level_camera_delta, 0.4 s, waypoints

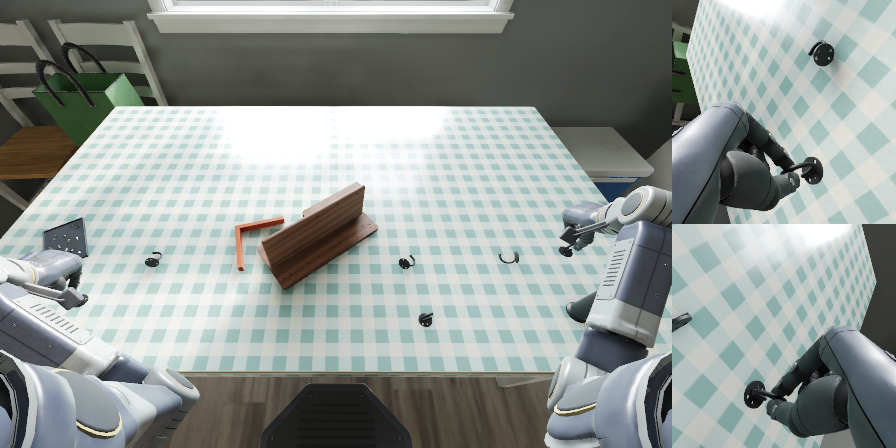R 556 543 354, 40 91 -13, -7 17 98, 0, tips 15 37 125, 17 51 125, 6 44 71, -10 40 64, -21 40 57. L -542 533 226, -40 91 -15, -2 -17 -99, 0, tips 15 -40 124, 16 -55 126, 7 -43 71, -10 -41 63, -21 -39 57. Base. Head 0 53. Camera 622, 0 80 60, 100 0 0

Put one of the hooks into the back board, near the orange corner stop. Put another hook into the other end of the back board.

R393471519501451499501t500504499i499502500m500500500r500500500l500500500 L499410498500500500500t500498499i501502500m500500500r500500500l500500500 B500500500
